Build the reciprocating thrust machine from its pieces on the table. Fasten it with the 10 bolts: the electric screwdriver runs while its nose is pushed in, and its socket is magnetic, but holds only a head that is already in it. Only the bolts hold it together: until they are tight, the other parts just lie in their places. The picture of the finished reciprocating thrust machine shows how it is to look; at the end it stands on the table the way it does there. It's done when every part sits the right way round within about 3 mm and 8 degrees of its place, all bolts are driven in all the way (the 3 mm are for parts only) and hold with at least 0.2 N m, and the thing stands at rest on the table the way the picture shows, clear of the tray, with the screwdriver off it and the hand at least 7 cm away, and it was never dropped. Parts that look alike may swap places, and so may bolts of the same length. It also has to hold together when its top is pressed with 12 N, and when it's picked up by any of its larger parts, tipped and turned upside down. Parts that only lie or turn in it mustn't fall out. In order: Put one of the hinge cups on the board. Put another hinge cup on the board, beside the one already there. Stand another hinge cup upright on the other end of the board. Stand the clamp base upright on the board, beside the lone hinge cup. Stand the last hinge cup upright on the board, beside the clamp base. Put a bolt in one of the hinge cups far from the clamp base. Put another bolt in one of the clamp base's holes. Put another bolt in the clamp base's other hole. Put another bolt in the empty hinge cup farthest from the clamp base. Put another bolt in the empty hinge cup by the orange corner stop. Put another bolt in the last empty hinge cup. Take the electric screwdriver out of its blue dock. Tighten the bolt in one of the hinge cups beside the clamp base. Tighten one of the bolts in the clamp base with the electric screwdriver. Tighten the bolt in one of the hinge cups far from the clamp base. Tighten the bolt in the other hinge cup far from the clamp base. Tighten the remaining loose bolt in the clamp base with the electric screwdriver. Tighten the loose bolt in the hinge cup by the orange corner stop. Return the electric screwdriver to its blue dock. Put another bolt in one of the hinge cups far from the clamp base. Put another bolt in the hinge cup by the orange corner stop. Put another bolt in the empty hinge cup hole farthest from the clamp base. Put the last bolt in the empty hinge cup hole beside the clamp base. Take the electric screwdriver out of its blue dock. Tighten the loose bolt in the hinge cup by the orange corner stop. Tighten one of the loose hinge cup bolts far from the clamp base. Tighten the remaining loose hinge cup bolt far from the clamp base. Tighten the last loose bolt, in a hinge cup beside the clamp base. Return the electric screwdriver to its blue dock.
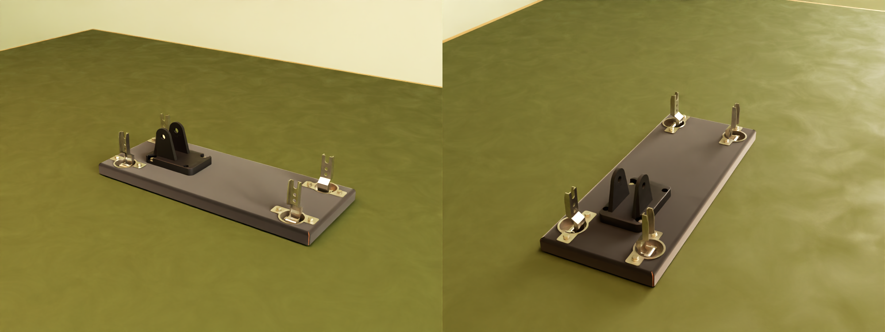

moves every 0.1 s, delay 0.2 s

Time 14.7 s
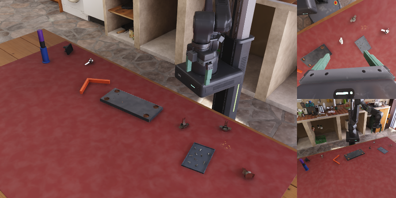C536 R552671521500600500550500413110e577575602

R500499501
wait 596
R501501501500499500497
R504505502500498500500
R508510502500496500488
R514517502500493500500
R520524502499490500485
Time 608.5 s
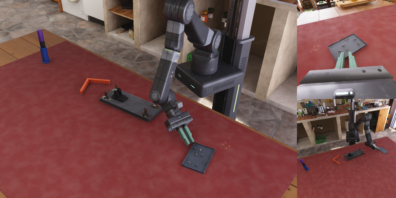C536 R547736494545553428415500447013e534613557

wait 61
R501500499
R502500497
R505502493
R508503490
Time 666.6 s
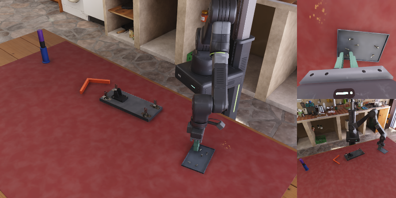C536 R554742493500600500470500405017e574610546

R500500501500500500483
hold
hold
hold
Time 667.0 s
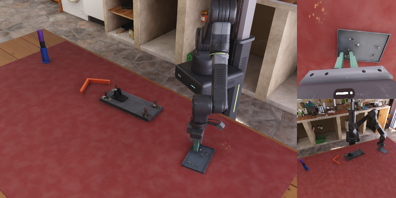C536 R554743493500600500470500405017e574611546

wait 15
R500498501
R500496501
R500494500500498500500
R500493498500493500500
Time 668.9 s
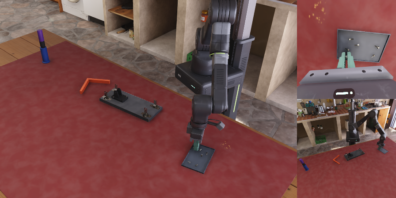C536 R554742493500600500470500405006e574610546

R499493495500487500500
R499494492500482500500
R498496490500477500500
R498498487499472500500
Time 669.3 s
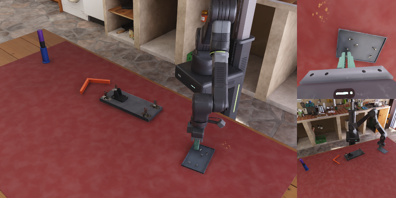C536 R553740491500600500484500401006e574610547

R498499486499470500500
R498499486500470500500
R498499487500471500500
R498500488500473500500
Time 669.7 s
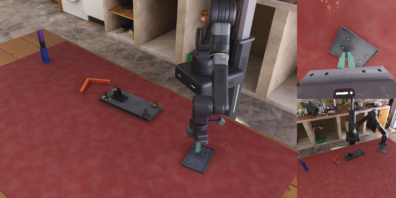C536 R552739485500600500527500404006e573613544

R499501490500477500500
R499503493500482500500
R500505495499488500500
R500505498499494500500
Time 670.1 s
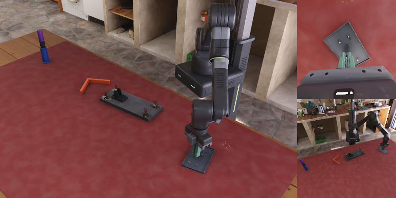C536 R552740480500600501558500419006e573616542

R501504500
R500503501
R500502501
R500500501
